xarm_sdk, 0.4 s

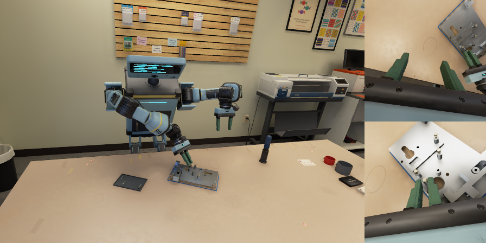R 480 166 48, 59 38 -71, 49 -87 -6, 12. L 455 368 244, 17 1 -99, 5 -100 0, 65. Base. Camera 1464 -206 731, -88 28 -38, 27 96 7
right.set_servo_cartesian([479.6, 166.5, 47.7, -175.1, -44.2, 26.1])
right.set_gripper_position(95)
left.set_servo_cartesian([455.2, 368.0, 243.6, -179.9, -9.7, 2.9])
left.set_gripper_position(506)
base.move(0.0, 0.0, 0.0)

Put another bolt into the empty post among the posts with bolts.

right.set_servo_cartesian([479.3, 150.0, 98.3, -175.5, -43.8, 26.1])
right.set_gripper_position(404)
left.set_servo_cartesian([463.1, 284.9, 245.4, -179.2, -2.1, 24.4])
left.set_gripper_position(195)
base.move(0.0, -0.3, 0.0)
